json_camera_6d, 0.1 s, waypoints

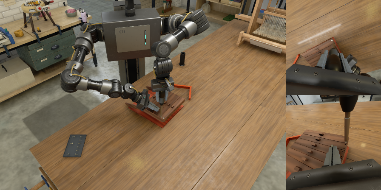R 81 83 1288, 83 50 25, -17 66 -73, 2. L 101 18 1161, 3 75 66, -98 14 -11, 35. Base. Camera 1008, -3 -75 -66
{"right": {"position": [0.081, 0.083, 1.288], "rotation": [0.534, -0.562, -0.632, -0.174, 0.658, -0.732], "gripper": 0.002}, "left": {"position": [0.101, 0.018, 1.161], "rotation": [0.173, 0.650, -0.740, -0.984, 0.137, -0.111], "gripper": 0.035}, "base": [0.000, 0.000, 0.000]}

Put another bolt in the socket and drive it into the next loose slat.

{"right": {"position": [0.068, 0.078, 1.269], "rotation": [0.536, -0.560, -0.631, -0.174, 0.659, -0.732], "gripper": 0.000}, "left": {"position": [0.089, -0.010, 1.136], "rotation": [0.171, 0.654, -0.737, -0.985, 0.130, -0.114], "gripper": 0.025}, "base": [0.000, 0.000, 0.001]}
